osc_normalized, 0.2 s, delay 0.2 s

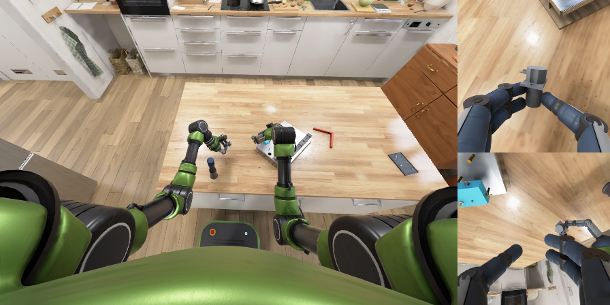R 591 -135 207, 35 49 -80, -74 67 8, 29, tips 0 -24 146, 12 22 147, -12 23 147. L 602 46 89, 42 -45 -79, -90 -33 -29, 16, tips 0 17 144, 12 -16 146, -12 -17 146. Base. Camera 101 3 876, 50 2 -87, 4 -100 0

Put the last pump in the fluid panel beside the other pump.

[0.000, 0.000, 0.000, 0.000, 0.000, 0.000, 0.54, 0.000, 0.000, 0.000, 0.000, 0.000, 0.000, 0.000, 0.000, 0.000, 0.008, -0.214, 0.112, -0.177, -0.111, -0.155, 0.97, 0.000, 0.000, 0.000, 0.000, 0.000, 0.000, 0.000, 0.000, 0.000, 0.000, 0.000, 0.000]
